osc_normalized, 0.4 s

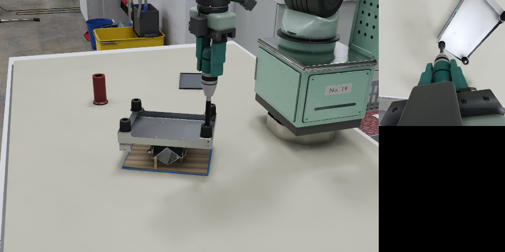R 338 135 263, 0 0 -100, 34 -94 0, 35. Camera 674 1009 591, -28 -85 -45, -95 31 2

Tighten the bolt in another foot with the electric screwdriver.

[-0.003, -0.002, -0.014, 0.000, 0.000, 0.000, 0.99]
